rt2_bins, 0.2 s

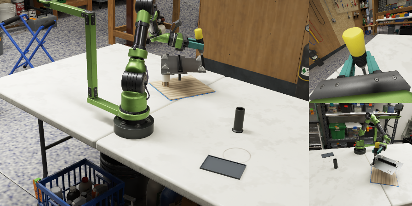R 488 23 1016, 64 -75 -18, -76 -65 -2, 35. Camera -1131 -1054 1618, 69 58 -43, 65 -76 3

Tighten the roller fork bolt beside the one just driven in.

0 128 128 131 128 128 128 188
